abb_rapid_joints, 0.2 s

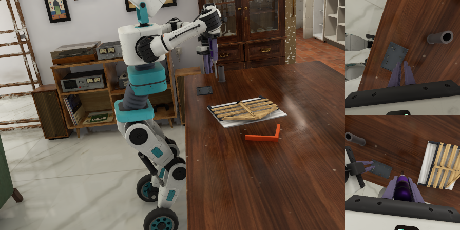R joints 109 17 -92 93 -72 93 75, 429 -28 238, 1 -1 -100, 1 -100 1, 35. L joints 92 36 -93 104 -88 88 -2, 441 139 115, -1 0 -100, 94 34 -1, 12. Torso joints 311. Base. Camera -128 -1794 663, 14 92 -37, 97 -20 -13
T_ROB_R: MoveAbsJ [109.2,17.0,-91.5,92.7,-71.8,93.3,75.5], vmax, fine, tool0;
T_ROB_R: g_MoveTo 35.3;
T_ROB_L: MoveAbsJ [92.3,36.4,-93.0,104.3,-88.2,88.0,-2.3], vmax, fine, tool0;
T_ROB_L: g_MoveTo 11.7;
Set_torso [310.6];
Set_base [0.0,0.0,0.0];

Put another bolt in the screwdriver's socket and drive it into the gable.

T_ROB_R: MoveAbsJ [109.1,17.0,-91.6,92.8,-71.9,93.2,76.1], vmax, fine, tool0;
T_ROB_R: g_MoveTo 0.4;
T_ROB_L: MoveAbsJ [92.3,36.4,-93.0,104.3,-88.3,88.0,-2.3], vmax, fine, tool0;
